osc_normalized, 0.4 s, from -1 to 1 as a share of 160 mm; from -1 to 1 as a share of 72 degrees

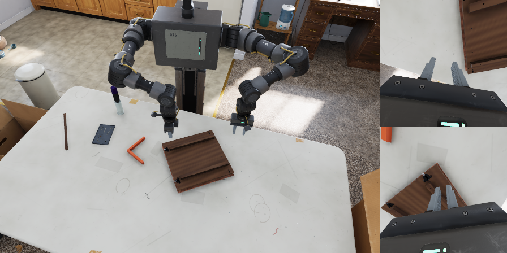R 481 -33 110, 0 0 -100, -100 -9 0, 14. L 450 331 153, -1 0 -100, 0 -100 0, 40. Base. Camera 1302 173 1166, -64 -8 -76, -13 99 1

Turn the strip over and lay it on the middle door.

[-0.061, -0.540, -0.014, -0.007, -0.006, -0.321, 0.74, 0.000, 0.000, 0.000, 0.000, 0.000, 0.000, 0.28, 0.000, 0.000, 0.000]
